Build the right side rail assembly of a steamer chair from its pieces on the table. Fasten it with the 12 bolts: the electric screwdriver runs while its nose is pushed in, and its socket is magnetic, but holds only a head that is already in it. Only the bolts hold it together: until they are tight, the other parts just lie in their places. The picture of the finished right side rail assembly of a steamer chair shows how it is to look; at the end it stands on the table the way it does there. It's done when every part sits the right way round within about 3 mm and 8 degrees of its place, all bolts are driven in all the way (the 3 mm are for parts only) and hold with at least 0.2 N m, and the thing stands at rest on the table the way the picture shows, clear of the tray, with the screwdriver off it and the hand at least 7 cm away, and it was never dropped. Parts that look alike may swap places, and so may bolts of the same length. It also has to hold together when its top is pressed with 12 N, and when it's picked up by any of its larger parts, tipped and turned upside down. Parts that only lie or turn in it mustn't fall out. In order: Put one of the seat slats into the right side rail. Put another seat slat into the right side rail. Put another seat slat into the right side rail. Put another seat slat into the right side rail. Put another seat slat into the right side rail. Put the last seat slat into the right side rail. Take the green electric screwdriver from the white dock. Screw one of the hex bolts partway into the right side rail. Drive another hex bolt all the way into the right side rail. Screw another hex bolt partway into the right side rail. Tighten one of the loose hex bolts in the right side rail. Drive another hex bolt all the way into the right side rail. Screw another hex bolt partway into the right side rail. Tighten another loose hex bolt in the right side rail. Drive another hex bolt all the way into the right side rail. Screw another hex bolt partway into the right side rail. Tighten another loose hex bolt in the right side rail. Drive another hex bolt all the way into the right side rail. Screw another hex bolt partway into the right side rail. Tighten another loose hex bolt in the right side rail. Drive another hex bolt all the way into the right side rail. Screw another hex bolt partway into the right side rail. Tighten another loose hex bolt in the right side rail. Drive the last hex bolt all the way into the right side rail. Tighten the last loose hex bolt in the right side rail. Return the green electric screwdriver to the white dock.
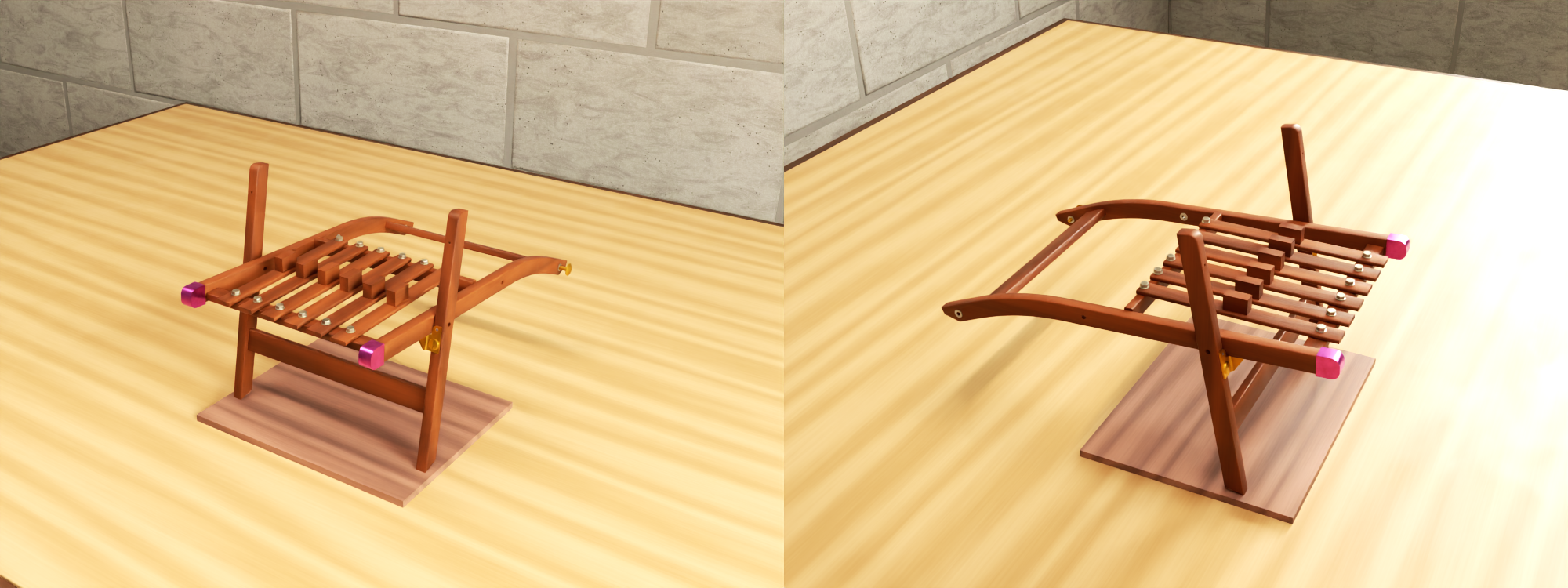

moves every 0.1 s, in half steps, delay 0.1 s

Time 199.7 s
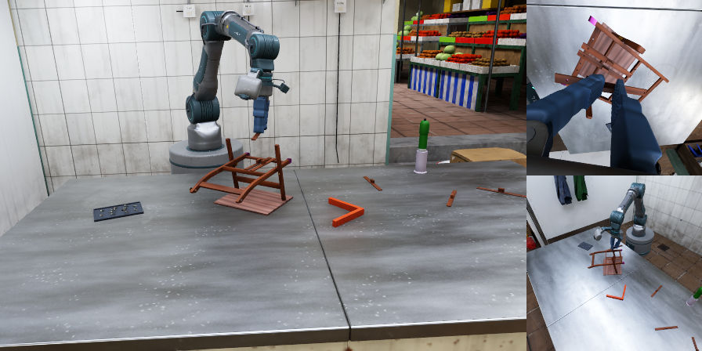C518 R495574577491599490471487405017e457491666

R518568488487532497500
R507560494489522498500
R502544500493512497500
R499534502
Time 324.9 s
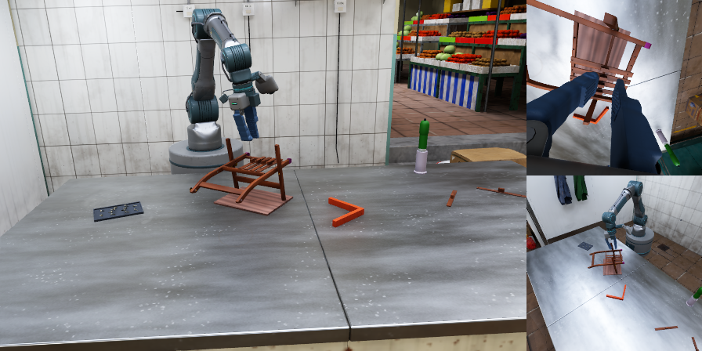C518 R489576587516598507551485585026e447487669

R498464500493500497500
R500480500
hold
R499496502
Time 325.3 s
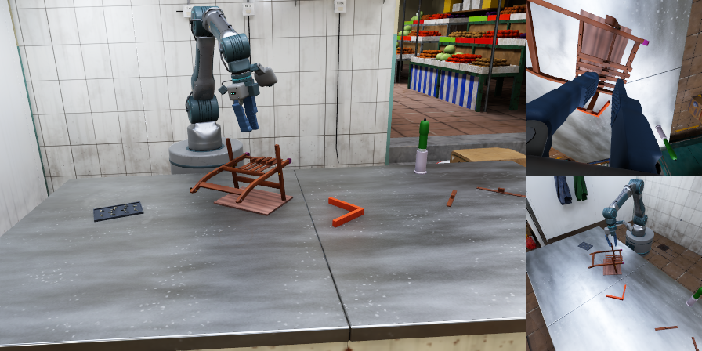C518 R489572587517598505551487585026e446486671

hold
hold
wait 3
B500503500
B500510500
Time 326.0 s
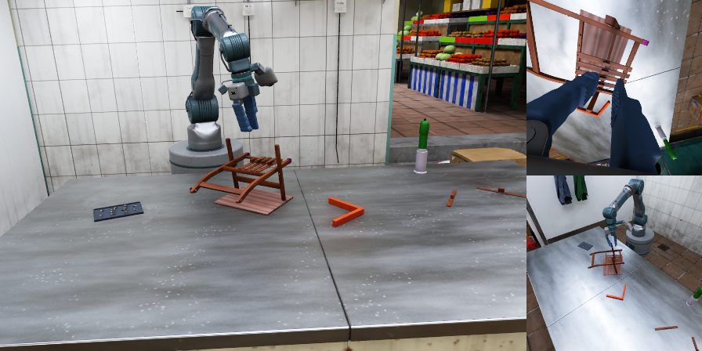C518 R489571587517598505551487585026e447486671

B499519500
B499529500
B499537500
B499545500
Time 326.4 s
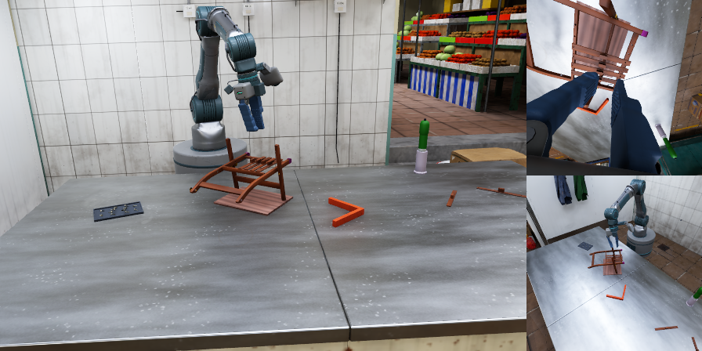C518 R497571588517598505551487585026e457486672

B499552501
B498559501
B498564500
B498569500
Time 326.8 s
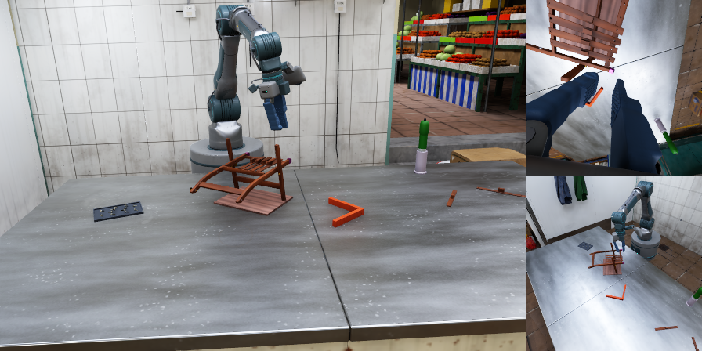C518 R519571589517598505551487585026e480486674

B498572500
B498575501
B498576501
B498576501
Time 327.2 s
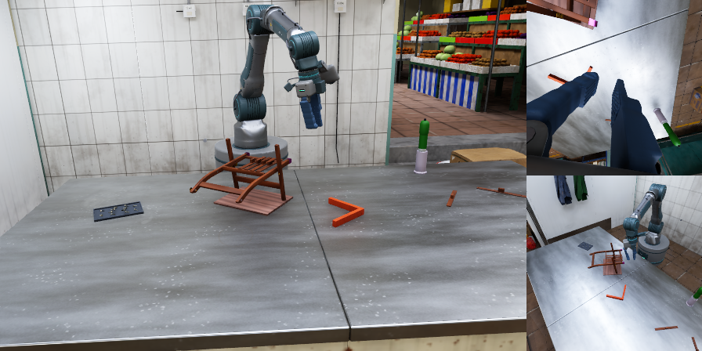C518 R548571591517598505551487585026e510486676

B498575500
B498573500
B498569500
B498564501
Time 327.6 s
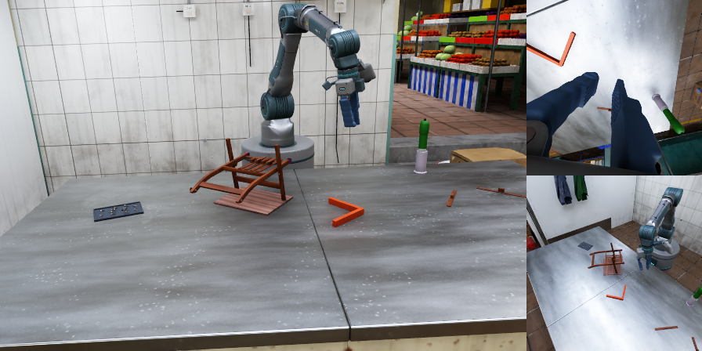C518 R579572593517598505551487585026e539486678

B499559501
B499553500
B499546500
B499538500
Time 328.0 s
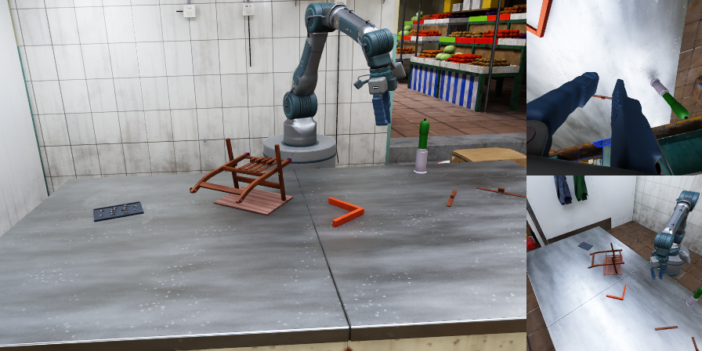C518 R600572595517598505551487585026e557486679

B499529500
B499520500
B500511500
hold
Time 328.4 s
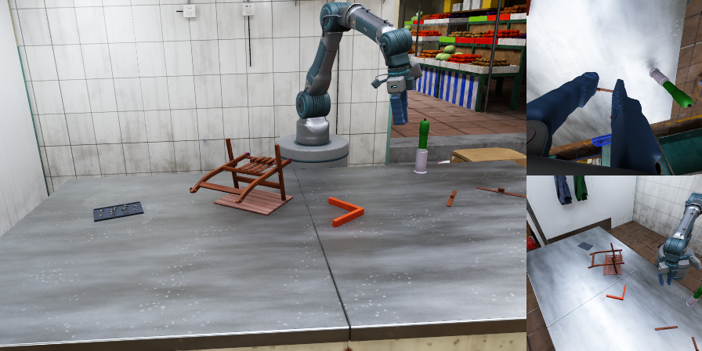C518 R613572596517598505551487585026e570486680

hold
hold
hold
hold
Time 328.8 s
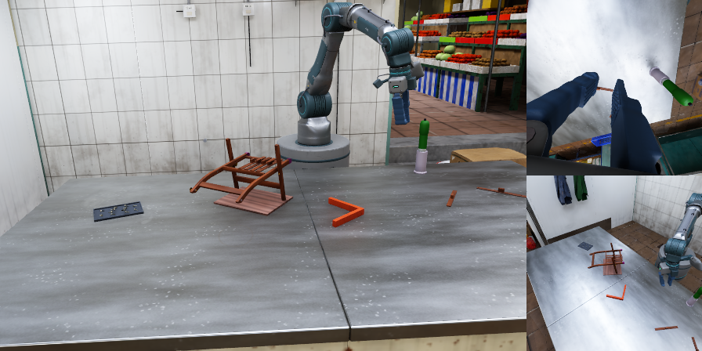C518 R613571596517598505551487585026e570486680

hold
hold
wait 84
R502500500
R509512496
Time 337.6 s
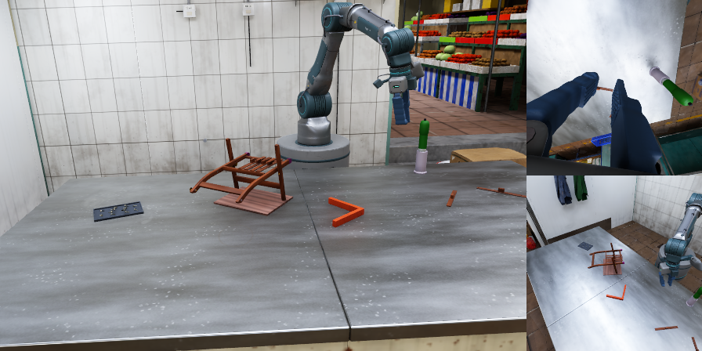C518 R613572596517598505551487585026e571486680

R522526487502500500500
R536542479504500501500
R548552470504498501500
R558558466505498503500
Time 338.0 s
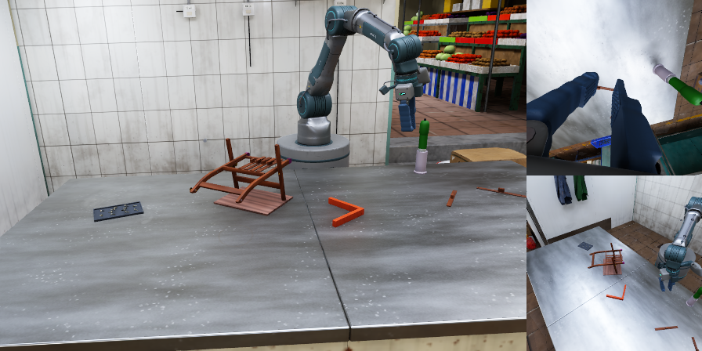C518 R620580591516598507551485585026e575491672

R564560465504498501500
R566564464504500501500
R563566463504498501500
R559566463505498503500
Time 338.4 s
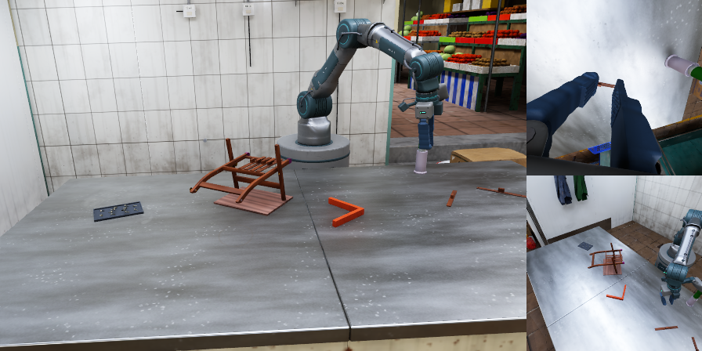C518 R634593583514598511550483585026e585505659

R557568464505498503500
R554568467504500501500
R547568471504500501500
R536564479502498501500
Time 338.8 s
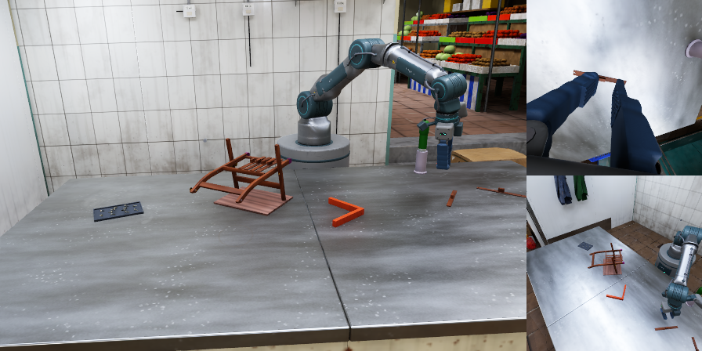C518 R645607576512598516550480585026e594523649

R525560486502498501500
R515552492
R507544494
R502532500500500500500
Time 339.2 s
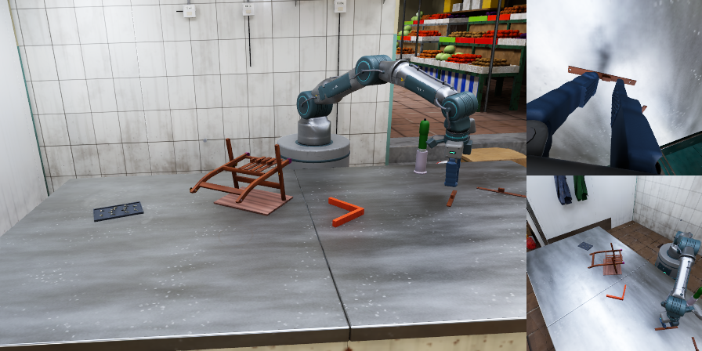C518 R649619574510598518549480585026e598533644

R499522502
R499510502
hold
hold
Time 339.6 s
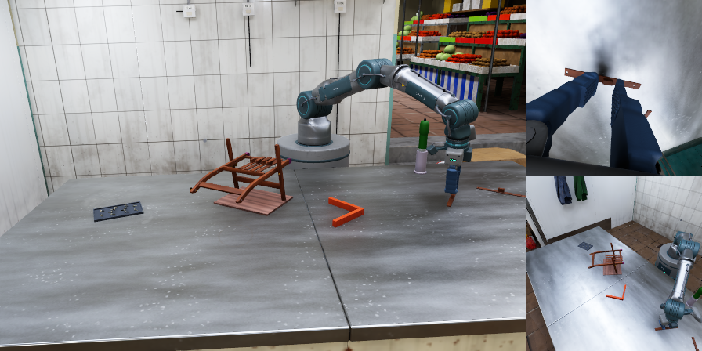C518 R649622574510598518549479585026e598535644

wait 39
R499502504
R502510508
R504518509
R504524509
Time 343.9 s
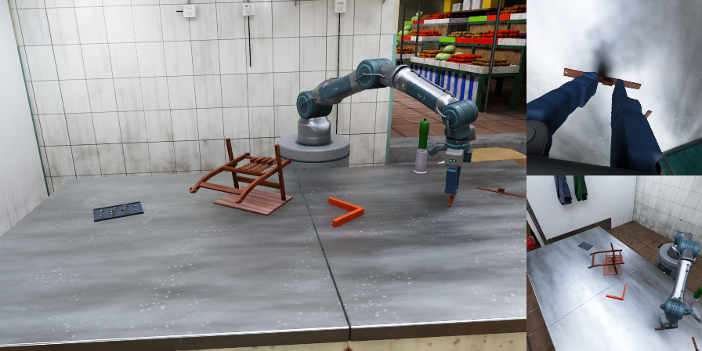C518 R649623574510598518549480585026e599535644

R501522506
R499518502500500498500
R498514500
R497510503
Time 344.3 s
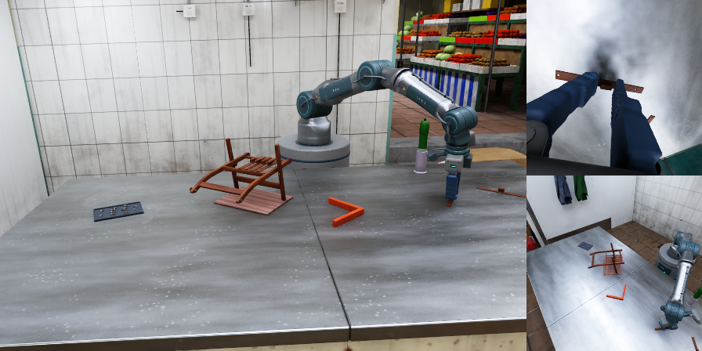C518 R650628575510598518549479585026e599537643

R499504502
hold
hold
R499504504502500500486
hold
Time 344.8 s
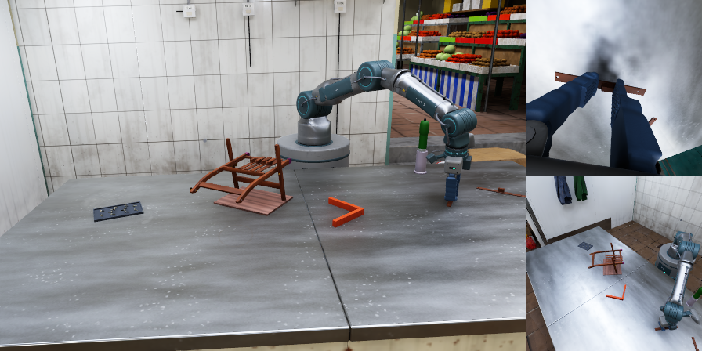C518 R650629575511598517549480585026e599537643

hold
hold
hold
hold
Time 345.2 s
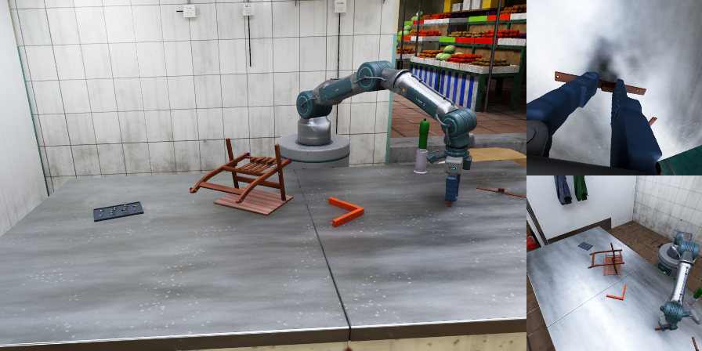C518 R650629575511598517549480585026e599537643

hold
hold
hold
hold
hold
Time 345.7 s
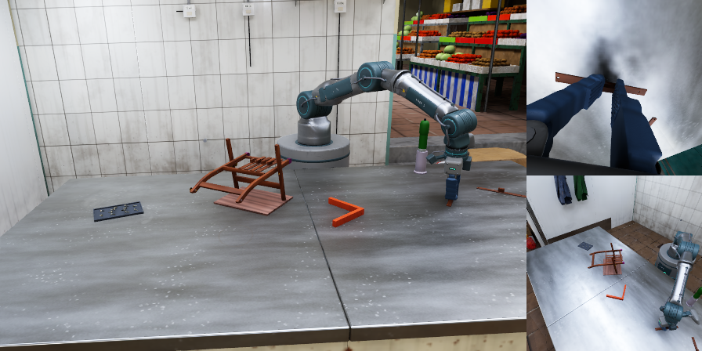C518 R650630575511598518549479585017e599538643

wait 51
R497494503
R497478503
R493456504
R481430505
R462420505
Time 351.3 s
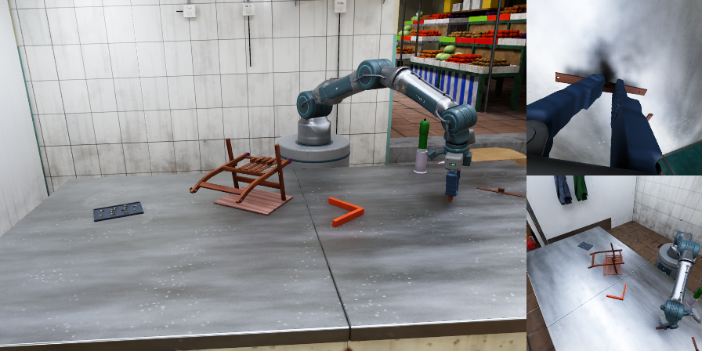C518 R649623575511598518549479585017e598533644

R436422507498500500500
R416432509
R404442512
R402448511
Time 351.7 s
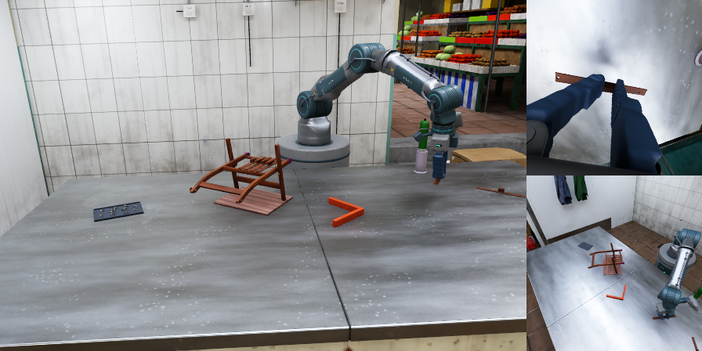C518 R636610576511598517549480585017e591522648

R400454511500500502500
R398456512
R396458512
R396458512499500502500
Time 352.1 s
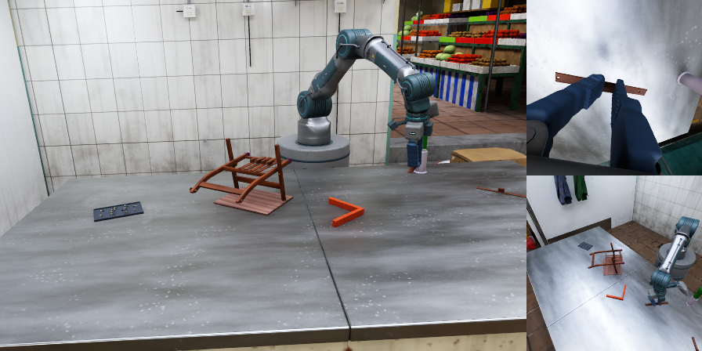C518 R614600578511598517549480585017e578507654

R396460514
R396462514
R396462510
R395462508
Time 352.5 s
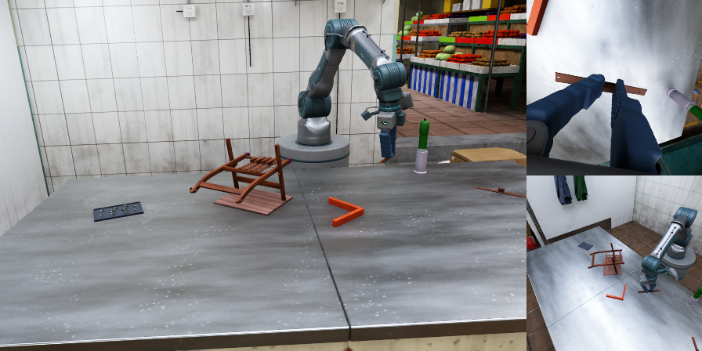C518 R593593581511598516549481585017e567499659

R396462510
R396464512500502502500
R396464512
R398466512
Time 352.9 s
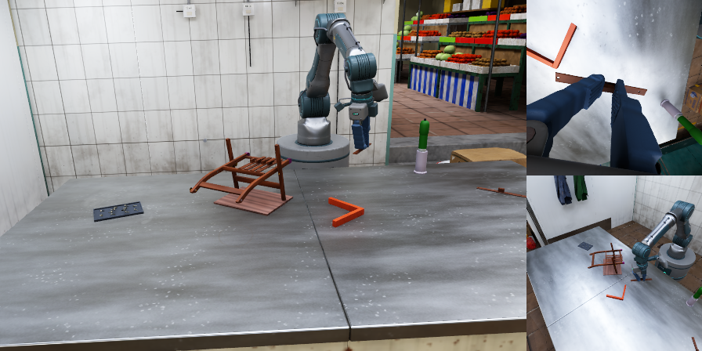C518 R574587582511598516550481585017e560496663

R398466512
R396466512
R396466512
R396468510
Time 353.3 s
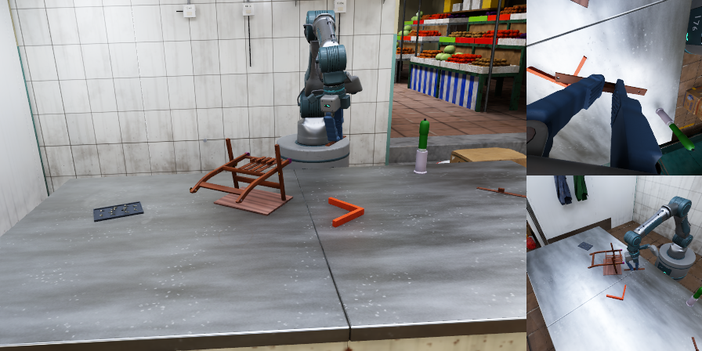C518 R553580584511598516550481585017e552493666

R398470510
R398470510
R398468510500502502500
R398468512502502501500
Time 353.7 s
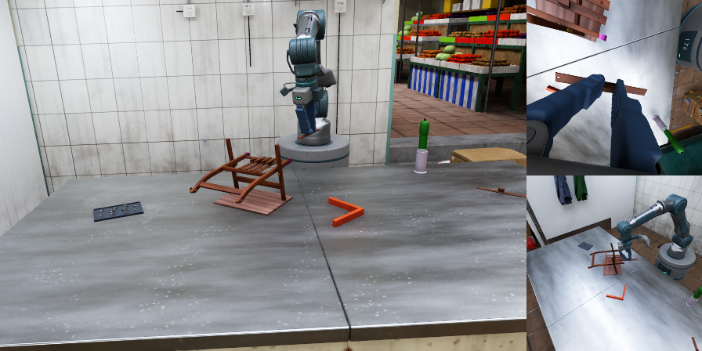C518 R530573586511598516550481584017e542492668

R398472512
R398474512
R396476512500502502500
R396478510
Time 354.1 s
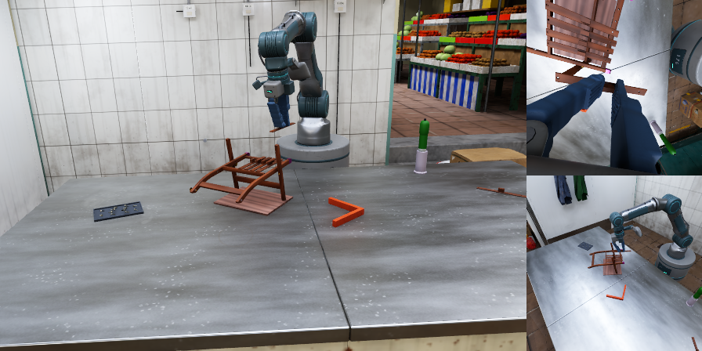C518 R508568588511598517551480584017e533495667

R396482510502502500500
R402490511
R414506512
R432522510
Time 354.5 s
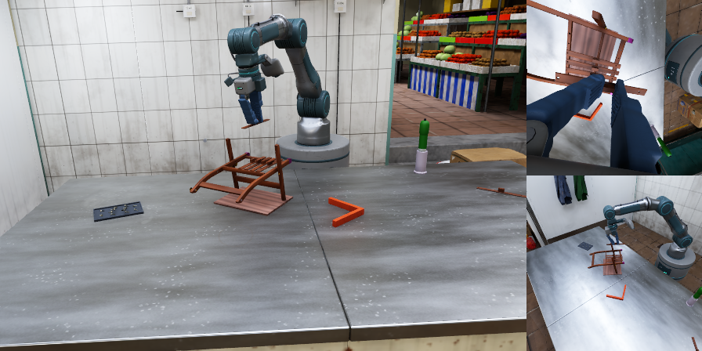C518 R488567590512598518552479583017e523500664

R461538507
R482544504
R499540504
R502526501
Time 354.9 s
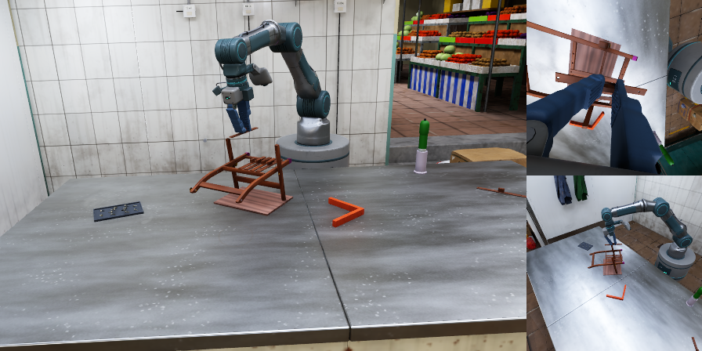C518 R482575591512598518552479583017e520502663

R502512501
hold
hold
hold
hold
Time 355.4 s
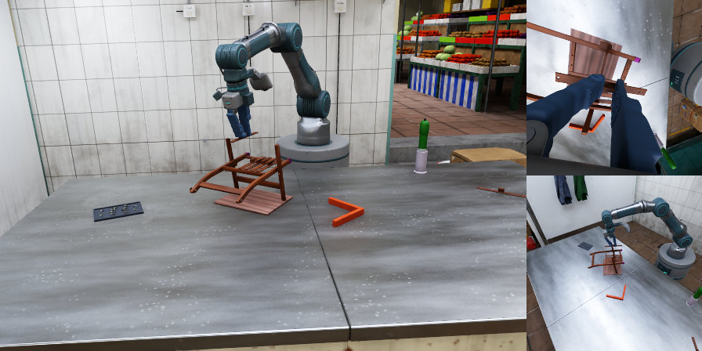C518 R482577591511598518552479583017e520503663

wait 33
R503498503
R504510501500502500500
R506524499
R506542499
R506548499
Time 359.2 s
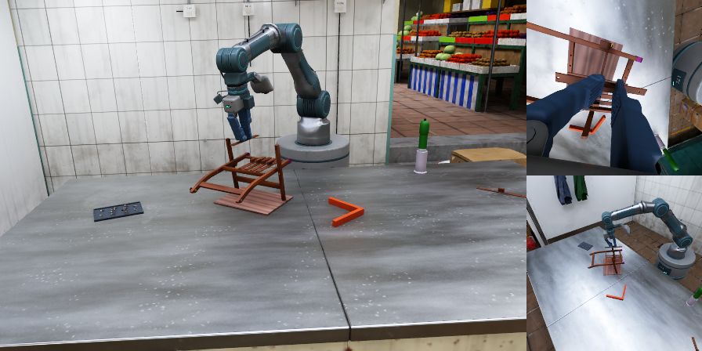C518 R483582590512598518552479583017e520503662

R506548501500500500500
R504540499
R502532501
R502522501
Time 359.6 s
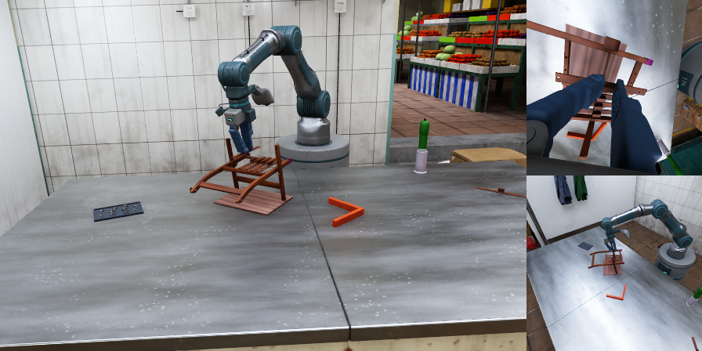C518 R484591590512598518552478582017e519505660

hold
R502500501
hold
hold
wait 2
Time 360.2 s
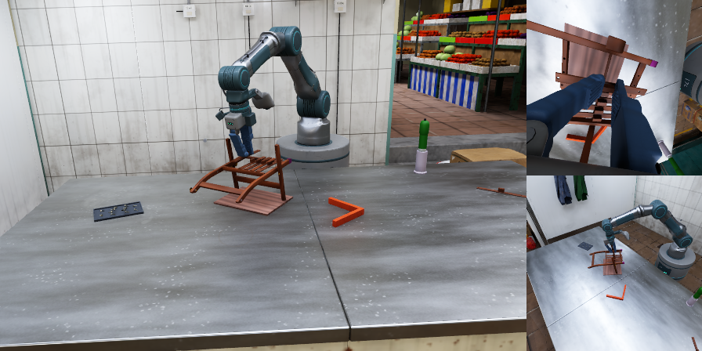C518 R484593590512598518552479582017e519506660

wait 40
R501500504
R501508504500500498500
R503514503
R503516503
R503512503498500500500
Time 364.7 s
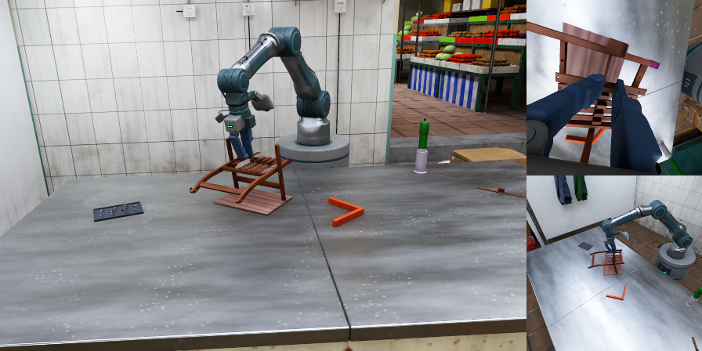C518 R484596590513598518552478582017e518506660

R503508503
R502506501
R502502501
hold
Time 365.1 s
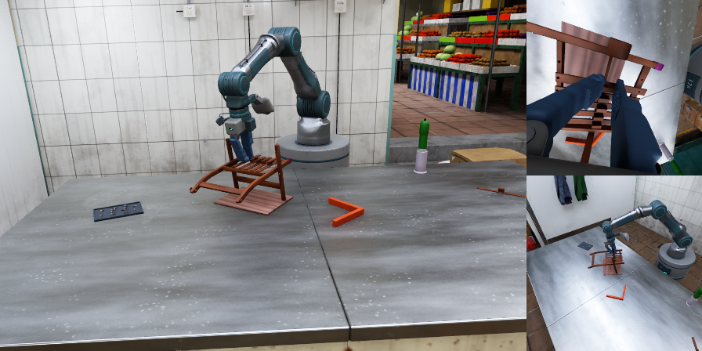C518 R484598590513598517552479583017e518506660

hold
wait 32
R500500502
R500502502
R502502501
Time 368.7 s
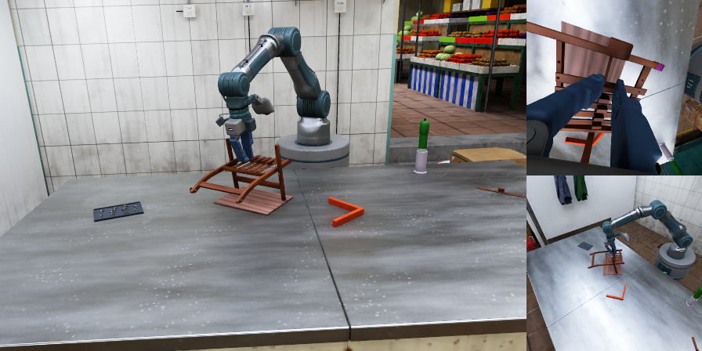C518 R484598590513598517552479583017e518506660

R503500503
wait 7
R502500501500500500514
R502500501500500500506
hold
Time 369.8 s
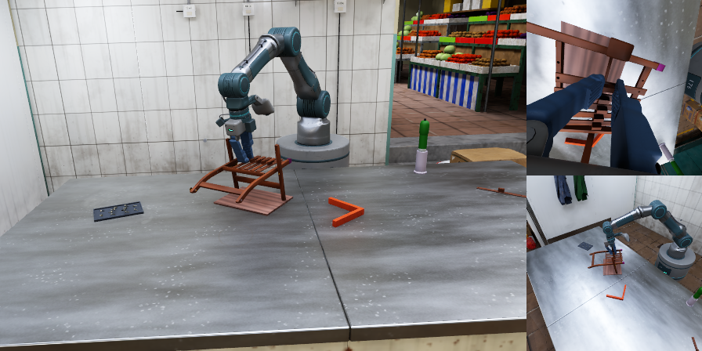C518 R484598590513598517552479583017e518506660

hold
hold
hold
R503500503500500500504
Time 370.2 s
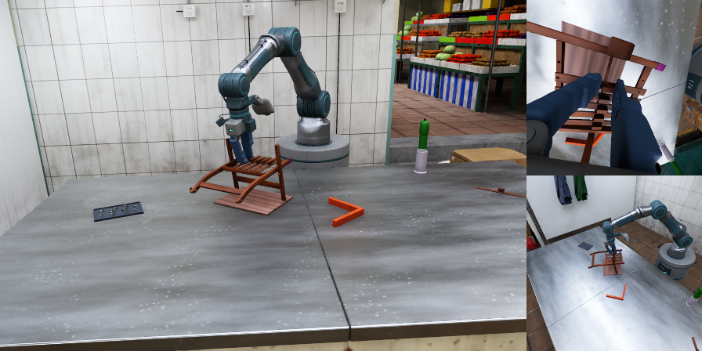C518 R484598590512598517552479583022e518506660

R503496503
R503492503
R503490503
R503482503
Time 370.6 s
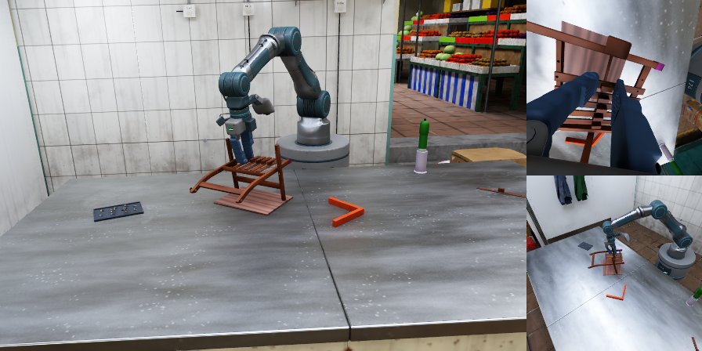C518 R484598590512598517552479583026e519506660

R503476505
R503474503
R503474503
R502478501
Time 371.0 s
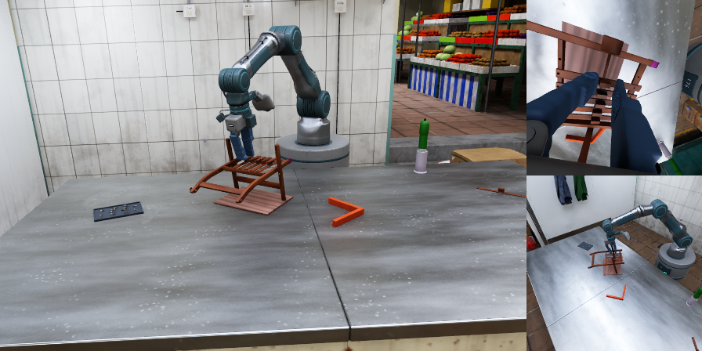C518 R484594591512598517552479583026e519504661

R500486502
hold
hold
hold
